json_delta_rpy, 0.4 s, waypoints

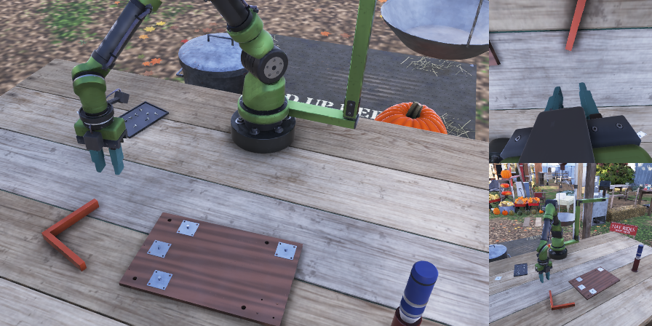R 314 -258 820, 0 0 -100, 16 -99 0, 34. Camera 966 331 1502, -72 -29 -64, -36 93 -1

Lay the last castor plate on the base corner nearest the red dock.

{"arm": {"position": {"x": -109.8, "y": -119.5, "z": -1.2}, "rotation": {"roll": 0.1, "pitch": 0.1, "yaw": -4.9}}}
